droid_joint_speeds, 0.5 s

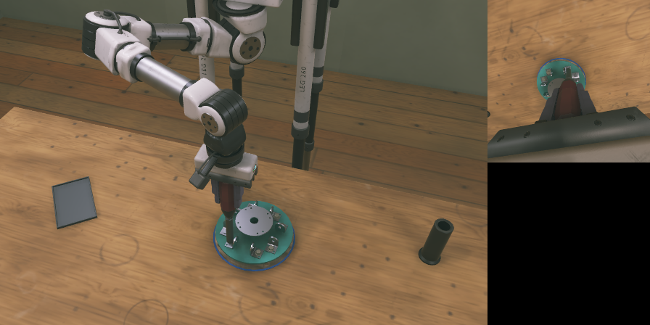R joints 42 109 -86 111 -71 88 69, 675 119 175, -1 0 -100, -1 -100 0, 31. Torso joints 565. Base. Camera 1236 345 869, -68 -23 -70, -31 95 -1

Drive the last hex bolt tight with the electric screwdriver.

[0.00, 0.00, -0.01, 0.00, -0.01, -0.01, 0.00, 1.00, 0.000, 0.000, 0.000, 0.000]
